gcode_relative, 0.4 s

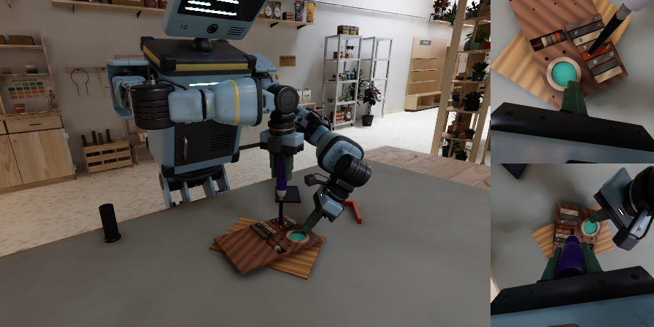R 470 31 198, -1 2 -100, 95 32 0, 34. L 533 72 44, -34 -41 -84, -76 64 -1, 0. Base. Camera 1022 -445 472, -80 51 -31, 55 83 -3

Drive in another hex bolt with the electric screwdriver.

T1 G91 G1 X0.0 Y0.0 Z0.0 A0.0 B0.0 C0.0 S20.2
T2 G91 G1 X0.0 Y0.0 Z0.0 A0.0 B0.0 C0.0 S0.2
